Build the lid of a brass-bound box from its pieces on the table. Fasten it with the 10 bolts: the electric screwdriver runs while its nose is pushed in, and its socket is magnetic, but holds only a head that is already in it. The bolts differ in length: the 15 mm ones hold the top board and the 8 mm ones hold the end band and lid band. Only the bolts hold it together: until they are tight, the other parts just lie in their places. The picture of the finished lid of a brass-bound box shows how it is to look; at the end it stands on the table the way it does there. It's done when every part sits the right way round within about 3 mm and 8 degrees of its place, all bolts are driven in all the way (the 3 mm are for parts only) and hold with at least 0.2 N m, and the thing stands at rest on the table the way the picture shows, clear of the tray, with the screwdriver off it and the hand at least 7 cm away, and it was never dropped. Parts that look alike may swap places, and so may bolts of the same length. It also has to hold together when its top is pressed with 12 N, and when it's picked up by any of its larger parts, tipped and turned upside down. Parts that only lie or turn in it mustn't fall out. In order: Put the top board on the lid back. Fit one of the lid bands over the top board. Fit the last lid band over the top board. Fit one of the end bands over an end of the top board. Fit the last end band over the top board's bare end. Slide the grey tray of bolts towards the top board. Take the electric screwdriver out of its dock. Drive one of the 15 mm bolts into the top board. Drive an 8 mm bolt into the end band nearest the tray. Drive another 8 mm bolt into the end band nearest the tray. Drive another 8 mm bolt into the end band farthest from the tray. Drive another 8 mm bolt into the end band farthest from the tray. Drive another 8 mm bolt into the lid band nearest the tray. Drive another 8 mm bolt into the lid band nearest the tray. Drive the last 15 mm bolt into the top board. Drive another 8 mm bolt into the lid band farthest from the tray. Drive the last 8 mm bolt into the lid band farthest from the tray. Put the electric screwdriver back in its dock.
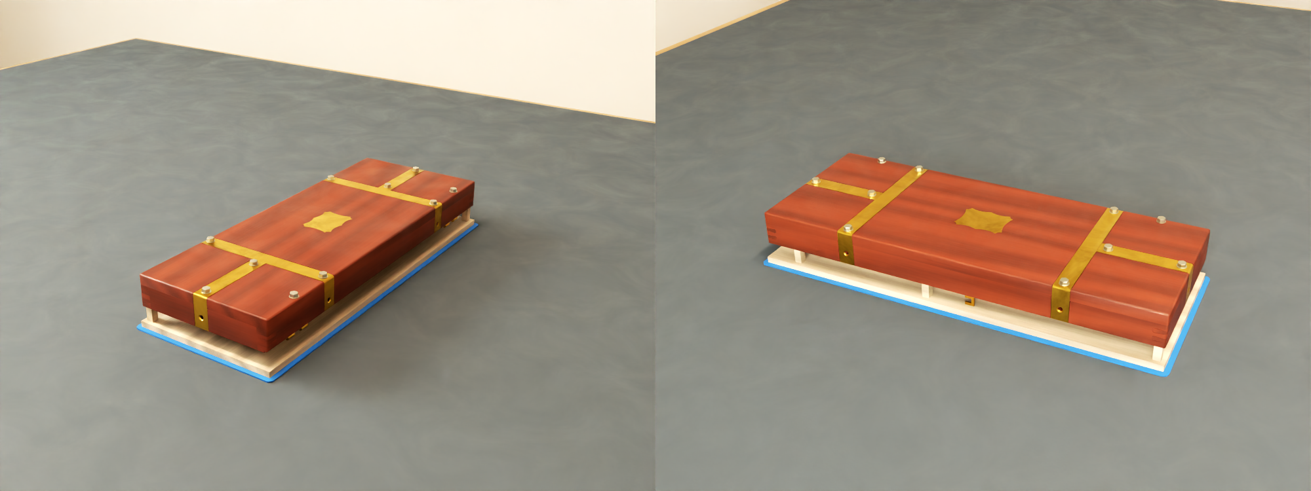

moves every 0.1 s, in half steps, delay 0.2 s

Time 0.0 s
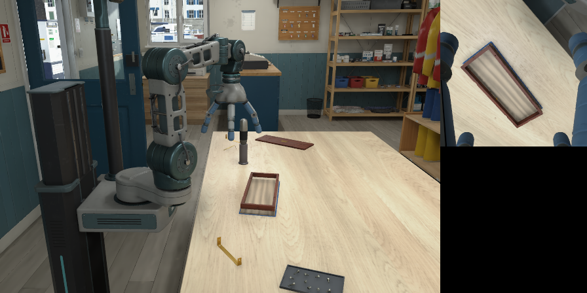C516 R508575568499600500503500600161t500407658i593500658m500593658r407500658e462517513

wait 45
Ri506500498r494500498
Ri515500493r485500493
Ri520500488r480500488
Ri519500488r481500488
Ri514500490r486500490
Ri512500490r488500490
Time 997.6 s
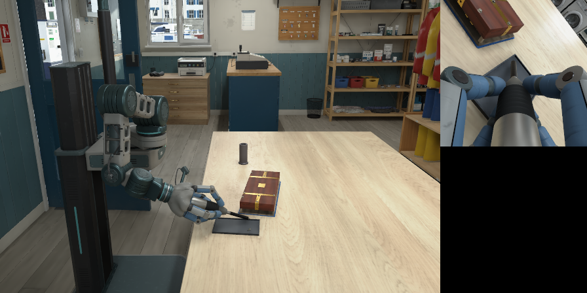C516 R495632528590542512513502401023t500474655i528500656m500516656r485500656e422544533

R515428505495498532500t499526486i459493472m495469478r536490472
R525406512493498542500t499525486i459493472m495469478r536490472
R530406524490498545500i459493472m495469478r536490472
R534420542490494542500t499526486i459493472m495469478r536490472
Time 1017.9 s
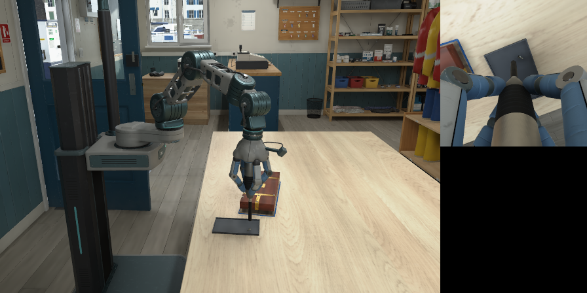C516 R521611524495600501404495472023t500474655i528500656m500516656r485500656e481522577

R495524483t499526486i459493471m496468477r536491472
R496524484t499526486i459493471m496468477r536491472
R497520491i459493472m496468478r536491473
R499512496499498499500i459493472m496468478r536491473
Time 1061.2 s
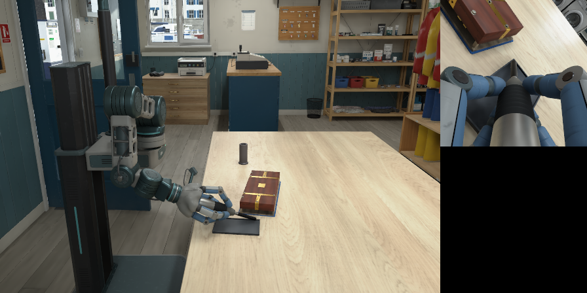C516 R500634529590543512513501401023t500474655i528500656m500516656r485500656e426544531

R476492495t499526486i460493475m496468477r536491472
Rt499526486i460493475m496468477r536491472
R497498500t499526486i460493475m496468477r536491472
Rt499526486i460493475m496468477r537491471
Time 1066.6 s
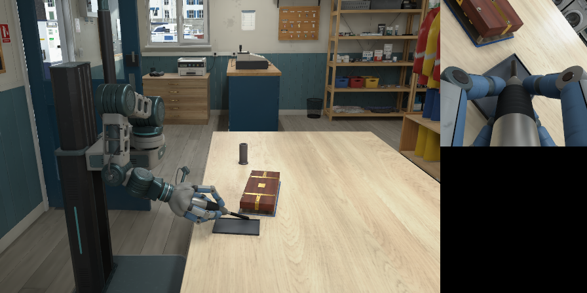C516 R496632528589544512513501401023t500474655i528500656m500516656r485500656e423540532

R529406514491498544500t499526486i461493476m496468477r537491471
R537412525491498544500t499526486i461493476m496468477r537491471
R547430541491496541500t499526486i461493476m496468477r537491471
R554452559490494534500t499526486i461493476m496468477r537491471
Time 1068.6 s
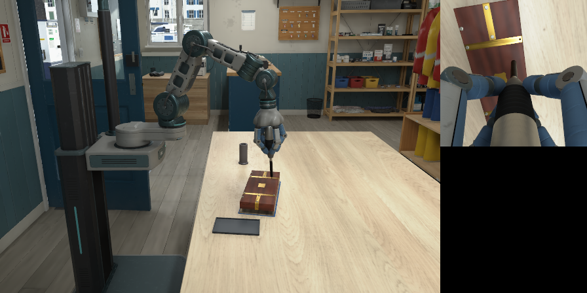C516 R548602596504600496542495410023t500474655i528500656m500516656r485500656e484508618

Rt499526486i461493476m496468477r537491470
Rt499526486i461493476m496468477r537491471
R500498500t499526486i461493476m496468477r537491471
Rt499526486i461493476m496468477r537491470
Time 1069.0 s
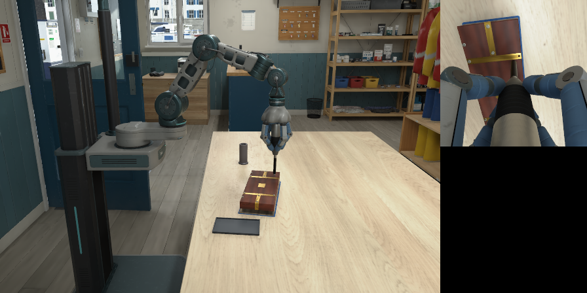C516 R552602601500600495544495410023t500474655i528500656m500516656r485500656e487510620

Rt499526486i461493476m496468477r537491470
Rt499526486i461493476m496468477r537491471
Rt499526486i461493476m496468477r537491471
Rt499526486i461493476m496468477r537491470
Rt499526486i461493476m496468477r537491470
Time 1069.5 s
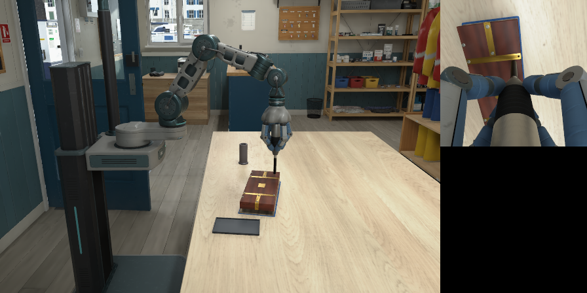C516 R552602601500600495544495410023t500474655i528500656m500516656r485500656e487510620

Rt499526486i461493476m496468477r537491470
Rt499526486i461493476m496468477r537491471
Rt499526486i461493476m496468477r537491471
Rt499526486i461493476m496468477r537491470
Rt499526486i461493476m496468477r537491470
Rt499526486i461493476m496468477r537491470
Rt499526486i461493476m496468477r537491470
Rt499526486i461493476m496468477r537491470
Rt499526486i461493476m496468477r537491470
Rt499526486i461493476m496468477r537491470
Rt499526486i461493476m496468477r537491470
Rt499526486i461493476m496468477r537491470
Rt499526486i461493476m496468477r537491470
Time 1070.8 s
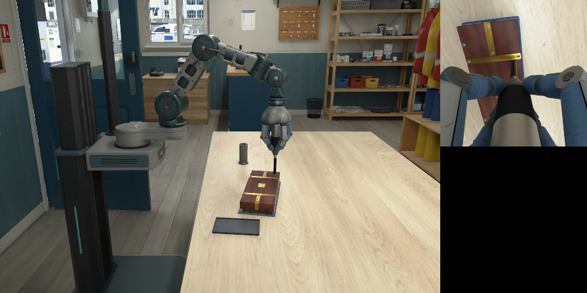C516 R552602601500600495544495410023t500474655i528500656m500516656r485500656e487510620

Rt499526486i461493476m496468477r537491470
R504500502t499526486i461493476m496468477r537491470
R514502503t499526486i462493476m496468477r537491470
R515504505t499526486i462493476m496468477r537491470
R511504503t499526486i462493476m496468477r537491470
R506504500t499526486i462493476m496468477r537491470
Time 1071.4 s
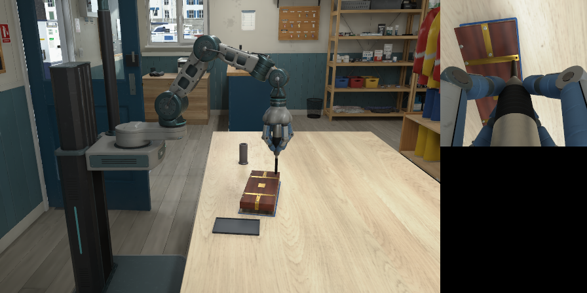C516 R554603602500600495544495410023t500474655i528500656m500516656r485500656e489511620

R504504499t499526486i462493476m496468477r537491470
R501504499t499526486i462493476m496468477r537491470
R500502500t499526486i462493476m496468477r537491470
R500502500t499526486i462493476m496468477r537491470
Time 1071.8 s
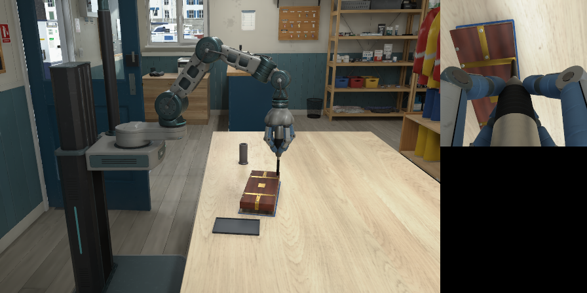C516 R555604602500600495544495410023t500474655i528500656m500516656r485500656e490512620

R500504500t499526486i462493476m496468477r537491470
R500504500t499526486i462493476m496468477r537491470
R497502500t499526486i462493476m496468477r537491470
R499500501t499526486i462493476m496468477r537491470
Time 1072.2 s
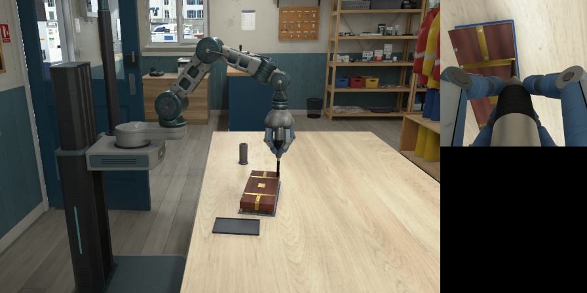C516 R555605602500600495544495410023t500474655i528500656m500516656r485500656e490512620

Rt499526486i462493476m496468477r537491470
R500498500t499526486i462493476m496468477r537491470
Rt499526486i462493476m496468477r537491470
Rt499526486i462493476m496468477r537491470
Rt499526486i462493476m496468477r537491470
Rt499526486i462493476m496468477r537491470
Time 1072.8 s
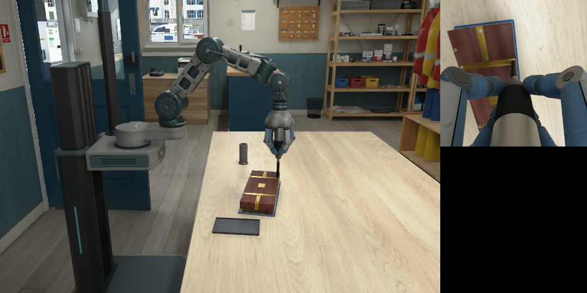C516 R555606602500600495544495410023t500474655i528500656m500516656r485500656e490512620

Rt499526486i462493476m496468477r537491470
Rt499526486i462493476m496468477r537491470
R499500501t499526486i462493476m496468477r537491470
R500504503t499526486i462493476m496468477r537491470
R497506503t499526486i462493476m496468477r537491470
Rt499526486i462493476m496468477r537491470
R497504500t499526486i462493477m496468477r537491470
R499504499t499526486i462493477m496468477r537491470
R499506499t499526486i462493477m496468477r537491470
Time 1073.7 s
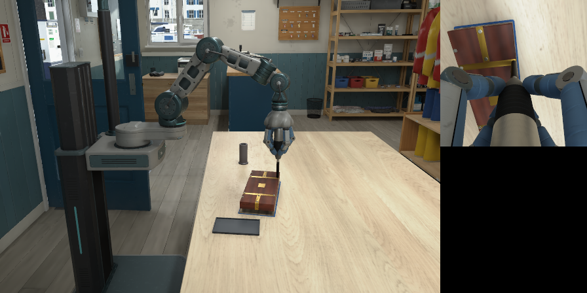C516 R555606602500600495544495410023t500474655i528500656m500516656r485500656e490512620

Rt499526486i462493477m496468477r537491470
R500506497t499526486i462493477m496468477r537491470
R501506499t499526486i462493477m496468477r537491470
Rt499526486i462493477m496468477r538491470
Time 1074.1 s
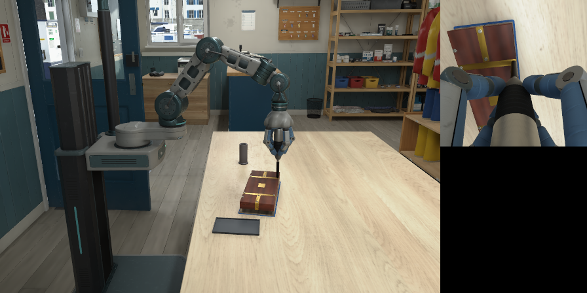C516 R555607602500600495544495410023t500474655i528500656m500516656r485500656e490512619

R501506501499500501500t499526486i462493477m496468477r537491470
Rt499526486i462493476m496468477r537491470
R500506503t499526486i462493477m496468477r537491470
Rt499526486i462493477m496468477r537491470
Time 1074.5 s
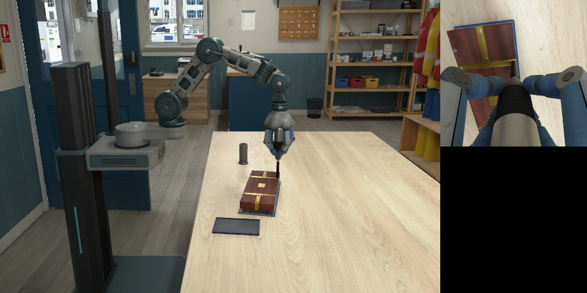C516 R555607602500600494544495410023t500474655i528500656m500516656r485500656e491513620

R497506503t499526486i462493477m496468477r537491470
R496506501t499526486i462493477m496468477r537491470
R496506498t499526486i462493477m496468477r537491470
R497506497t499526486i462493477m496468477r538491470
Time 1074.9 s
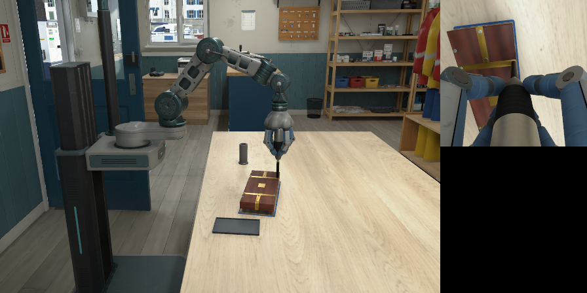C516 R555607602500600494544495411023t500474655i528500656m500516656r485500656e490512620

R499506496t499526486i462493477m496468477r538491469
R502508496t499526486i462493477m496468477r538491469
Rt499526486i462493477m496468477r537491470
R501506499t499526486i462493477m496468477r537491470
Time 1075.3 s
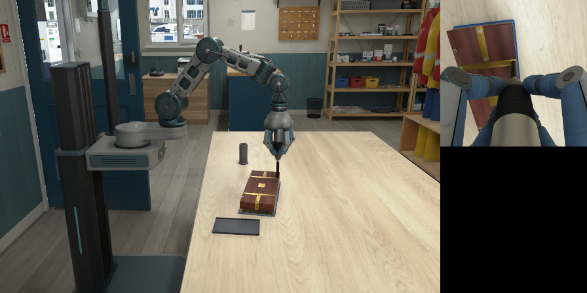C516 R555607602500600495544495411023t500474655i528500656m500516656r485500656e491512620

R503506500t499526486i462493477m496468477r537491470
R500506500t499526486i462493477m495468477r538491470
Rt499526486i462493477m495468477r537491470
R497508500t499526486i462493477m495468477r537491470
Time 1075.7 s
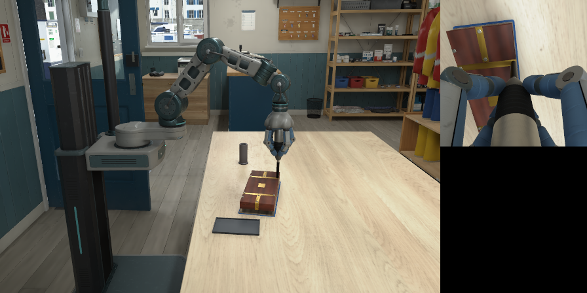C516 R555607602500600495544495411023t500474655i528500656m500516656r485500656e491513619

Rt499526486i462493477m495468477r538491470
Rt499526486i462493477m495468477r538491469
Rt499526486i462493477m495468477r538491469
Rt499526486i462493477m495468477r537491470
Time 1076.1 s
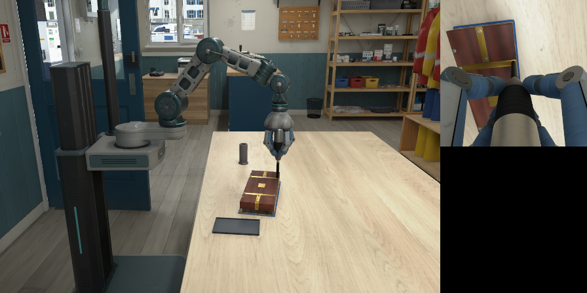C516 R555607602500600495544495411023t500474655i528500656m500516656r485500656e491513620

Rt499526486i462493477m495468477r537491470
R500508500t499526486i462493477m495468477r538491469
Rt499526486i462493477m495468477r538491469
Rt499526486i462493477m495468477r537491470
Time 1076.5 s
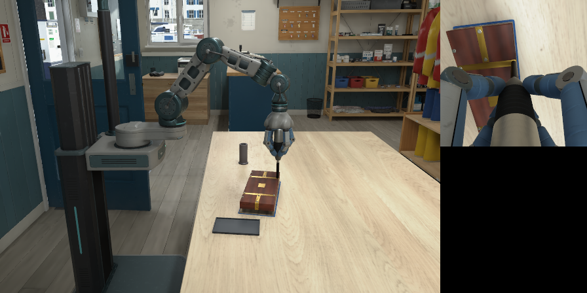C516 R555608602500600495544495411023t500474655i528500656m500516656r485500656e491513620

Rt499526486i462493477m495468477r537491470
Rt499526486i462493477m495468477r537491470
Rt499526486i462493477m495468477r538491469
Rt499526486i462493477m495468477r538491469
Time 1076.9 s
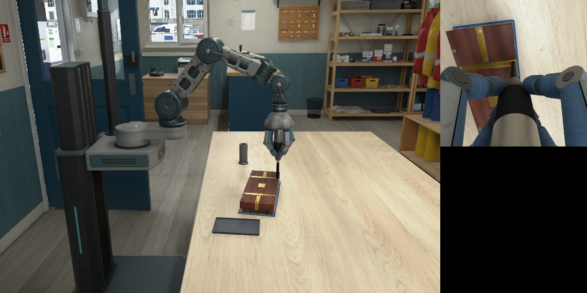C516 R555608602500600494544495411023t500474655i528500656m500516656r485500656e491513620

Rt499526486i462493477m495468477r537491470
R499508499t499526486i462493477m495468477r537491470
Rt499526486i462493477m495468477r537491470
Rt499526486i462493477m495468477r538491469
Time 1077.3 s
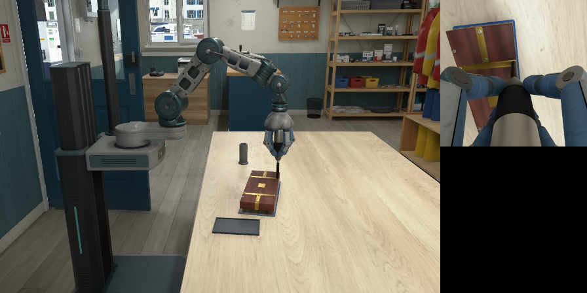C516 R555608602500600494545495411023t500474655i528500656m500516656r485500656e491513620

Rt499526486i462493477m495468477r538491469
Rt499526486i462493477m495468477r537491470
Rt499526486i462493477m495468477r537491470
Rt499526486i462493477m495468477r537491470
Rt499526486i462493477m495468477r538491469
Rt499526486i462493477m495468477r538491469
Rt499526486i462493477m495468477r537491470
Rt499526486i462493477m495468477r537491470
Rt499526486i462493477m495468477r538491469
R500504500t499526486i462493477m495468477r538491469
R499500499t499526486i462493477m495468477r537491470
R499496499t499526486i462493477m495468477r537491470
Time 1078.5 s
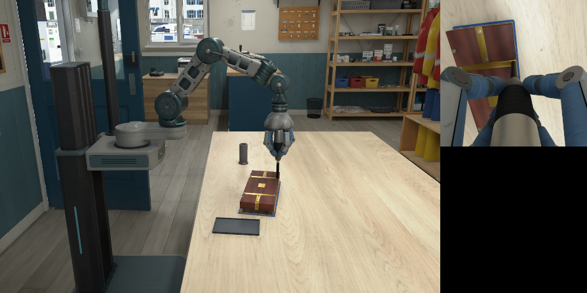C516 R555608602500600494544495411023t500474655i528500656m500516656r485500656e491513620

R499496499t499526486i462493477m495468477r538491469
R499500499t499526486i462493477m495468477r538491469
R500506500t499526486i462493477m495468477r538491469
R500512500t499526486i462493477m495468477r538491469
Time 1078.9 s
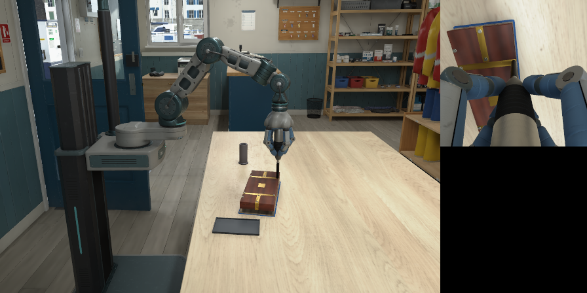C516 R555607602500600495544495411023t500474655i528500656m500516656r485500656e490512620

R500512500t499526486i462493477m495468477r538491469
Rt499526486i462493477m495468477r537491470
Rt499526486i462493477m495468477r536491471
Rt499526486i462493477m495468477r538491469
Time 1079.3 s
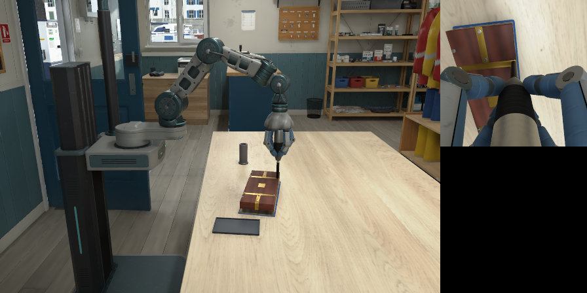C516 R555608602500600494545495411023t500474655i528500656m500516656r485500656e491513620

R500500500t499526486i462493477m495468477r538491469
R500494500t499526486i462493477m495468477r538491469
R501492499t499526486i462493477m495468477r537491470
R500492497t499526486i462493477m495468477r537491470
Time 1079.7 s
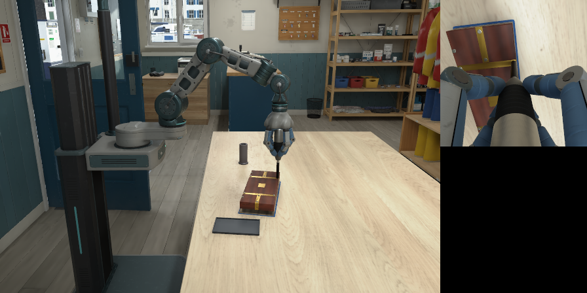C516 R555607602500600494544495411023t500474655i528500656m500516656r485500656e491513620

R499490499t499526486i462493477m495468477r538491469
R500488500t499526486i462493477m495468477r538492468
Rt499526486i462493477m495468477r538491469
Rt499526486i462493477m495468477r537491470
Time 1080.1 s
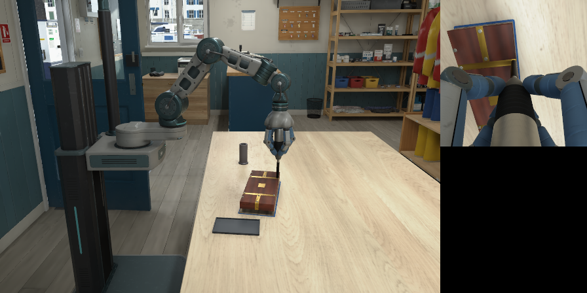C516 R555606602500600495544495410023t500474655i528500656m500516656r485500656e490512620

R499498501t499526486i462493477m495468477r537491470
Rt499526486i462493477m495468477r538491469
Rt499526486i462493477m495468477r538491469
Rt499526486i462493477m495468477r538491469
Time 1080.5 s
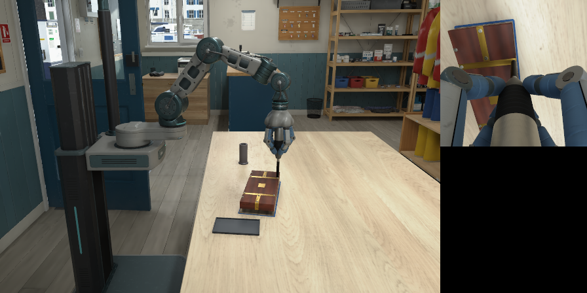C516 R555606602500600494544495411023t500474655i528500656m500516656r485500656e490512620

Rt499526486i462493477m495468477r538491469
Rt499526486i462493477m495468477r538491469
Rt499526486i462493477m495468477r538491469
Rt499526486i462493477m495468477r538491469
R500496500t499526486i462493477m495468477r538491469
R500488500t499526486i462493477m495468477r538491469
R500478500t499526486i462493477m495468477r538491469
R499472501t499526486i462493477m495468477r538491469
R497472500t499526486i462493477m495468477r538491469
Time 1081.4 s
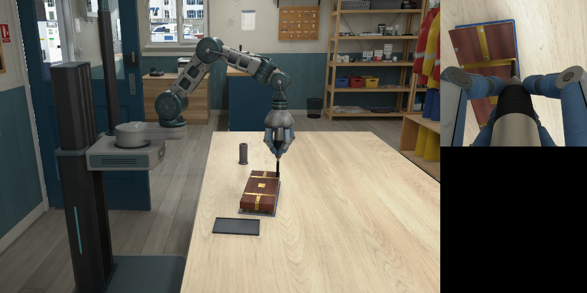C516 R555604602500600494544495411023t500474655i528500656m500516656r485500656e490512620

R500482500t499526486i462493477m495468477r538491469
R500492500t499526486i462493477m495468477r538491469
Rt499526486i462493477m495468477r538491469
Rt499526486i462493477m495468477r538491469
